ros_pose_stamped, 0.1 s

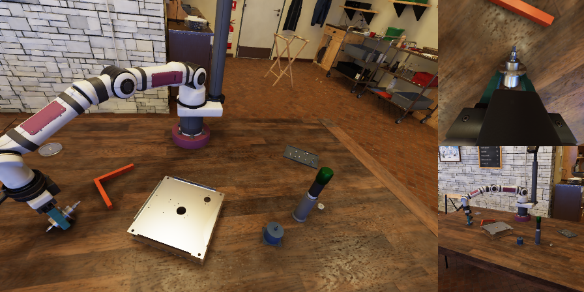R 391 -384 783, -6 6 -100, 68 73 0, 40. Camera 755 -66 1329, -75 20 -62, 17 98 11
pose: {position: {x: 0.3908, y: -0.3840, z: 0.7827}, orientation: {x: -0.367, y: -0.929, z: -0.015, w: 0.038}}
gripper: {position: 0.0402}

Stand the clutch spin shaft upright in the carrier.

pose: {position: {x: 0.3908, y: -0.3835, z: 0.7857}, orientation: {x: -0.365, y: -0.930, z: -0.015, w: 0.038}}
gripper: {position: 0.0003}
